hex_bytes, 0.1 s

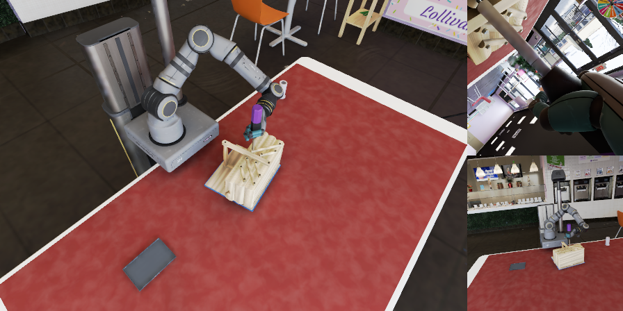R 37 681 622, -88 6 -46, 47 4 -88, 0, tips 31 55 86, 16 29 61, 5 28 60. Base. Camera 946, 1 79 61, 100 -1 0

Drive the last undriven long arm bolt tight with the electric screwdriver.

800800800800800800FFF800800800800800800800800800800800800
